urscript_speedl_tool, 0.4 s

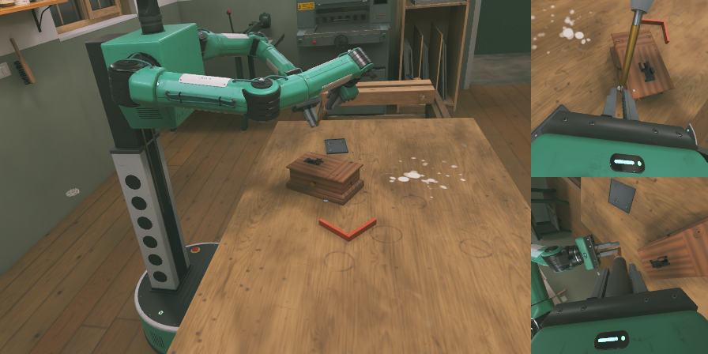R 193 479 1407, -32 74 59, 35 67 -65, 35. L 135 605 1520, 31 75 -59, -88 0 -47, 12. Base. Camera 801, -5 48 88, 100 10 0

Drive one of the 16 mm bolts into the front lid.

speedl(in_tool([-0.091, 0.052, -0.054, -0.61, 0.00, 0.00]), a=5) # right
rq_move(196) # right
speedl(in_tool([-0.011, -0.007, -0.038, 0.00, 0.00, 0.14]), a=5) # left
rq_move(227) # left
set_base([0.000, 0.000, 0.000])
